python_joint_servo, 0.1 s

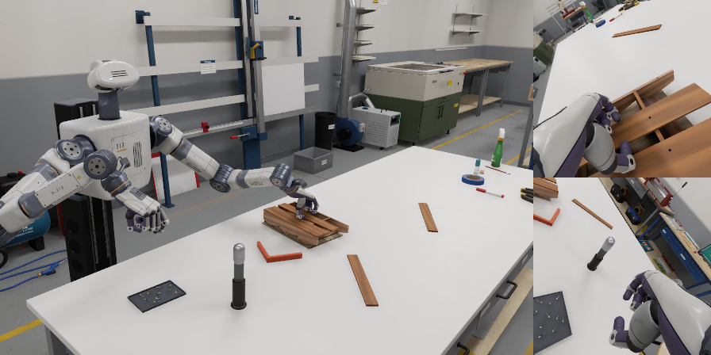R joints 45 68 -19 116 77 -85 14, 501 -340 258, 0 0 -100, 94 35 0, 17, tips 17 24 107, 17 69 107, 6 43 74, -10 41 66, -21 39 59. L joints 41 30 -23 79 4 -91 79, 674 400 59, 19 -6 -98, -39 -92 -2, 21, tips 16 -22 108, 17 -71 107, 6 -45 63, -10 -43 56, -21 -42 51. Torso joints 630. Base. Camera 1280 -1193 815, -42 84 -33, 89 46 3
right.servo_j([0.779, 1.194, -0.339, 2.018, 1.349, -1.483, 0.245])
right.gripper.move(0.017)
right.move_thumb(0.017, 0.024, 0.107)
right.move_index(0.017, 0.069, 0.107)
right.move_middle(0.006, 0.043, 0.074)
right.move_ring(-0.010, 0.041, 0.066)
right.move_little(-0.021, 0.039, 0.059)
left.servo_j([0.719, 0.523, -0.409, 1.376, 0.066, -1.585, 1.386])
left.gripper.move(0.021)
left.move_thumb(0.016, -0.022, 0.108)
left.move_index(0.017, -0.071, 0.107)
left.move_middle(0.006, -0.045, 0.063)
left.move_ring(-0.010, -0.043, 0.056)
left.move_little(-0.021, -0.042, 0.051)
torso.move(0.630)
base.move(0.000, 0.000, 0.000)

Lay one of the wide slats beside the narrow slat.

right.servo_j([0.781, 1.193, -0.340, 2.017, 1.347, -1.485, 0.246])
right.move_thumb(0.016, 0.024, 0.107)
left.servo_j([0.715, 0.524, -0.403, 1.374, 0.072, -1.577, 1.386])
left.gripper.move(0.007)
left.move_thumb(0.016, -0.030, 0.106)
left.move_index(0.018, -0.064, 0.105)
left.move_middle(0.006, -0.045, 0.064)
